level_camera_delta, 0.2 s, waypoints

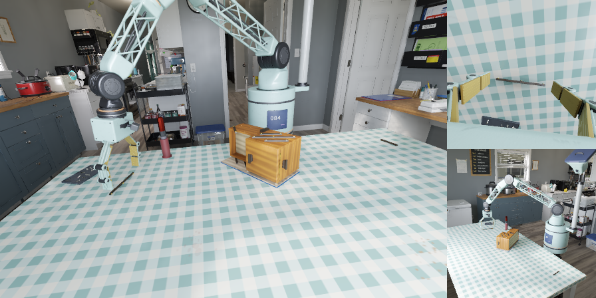R -413 392 712, -10 100 1, -16 0 -99, 168. Base. Camera 430, -2 39 92, 100 6 0

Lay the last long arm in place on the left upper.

R500509500 B500500500
